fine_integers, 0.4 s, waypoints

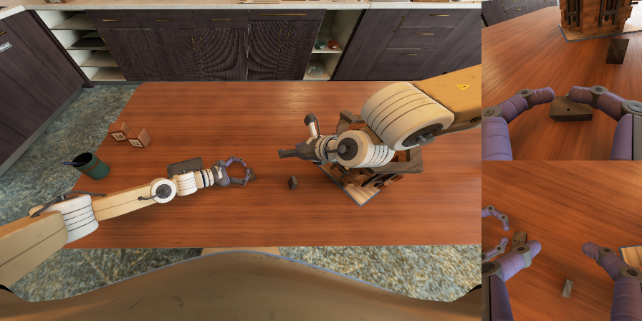R 419 -159 180, 61 24 -75, 38 -92 1, 48, tips 0 -33 146, 0 32 146. L 428 -27 53, 40 -89 -23, -91 -40 -5, 14, tips 0 16 130, 0 -15 130. Base. Head 0 55. Camera 95 0 581, 57 0 -82, 0 -100 0
41905,-15939,18047,-27698,-5528,-10507,4812,0,-3274,14551,0,3198,14645,42783,-2727,5317,16971,-11604,13960,1419,0,1553,12960,0,-1526,13024,0,0,0,-1,9611

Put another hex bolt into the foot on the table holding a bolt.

41890,-15929,18057,-27702,-5525,-10505,4851,0,-3309,14546,0,3214,14643,43002,3164,5804,17669,-17411,13043,364,0,1045,12800,0,-844,12763,3,5,3,15,9611
